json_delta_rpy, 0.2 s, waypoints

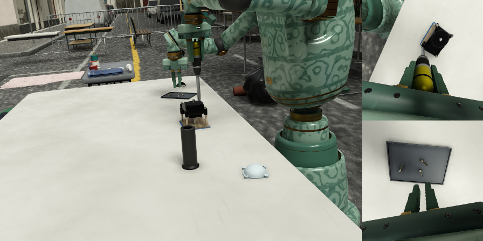R 483 -297 65, 0 1 -100, -96 28 0, 12. L 449 57 232, 0 -1 -100, 94 34 0, 31. Base. Camera 680 1366 428, -11 -95 -31, -99 14 -8

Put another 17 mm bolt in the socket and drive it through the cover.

{"right": {"position": {"x": 0.3, "y": 0.0, "z": -0.2}, "rotation": {"roll": 0.2, "pitch": 0.0, "yaw": -0.3}}, "left": {"position": {"x": 0.5, "y": -0.4, "z": -2.6}, "rotation": {"roll": 0.0, "pitch": -0.2, "yaw": 0.4}, "grip": 0.19}, "base": {"forward": 0.0, "left": -0.4, "turn_left": 0.0}}
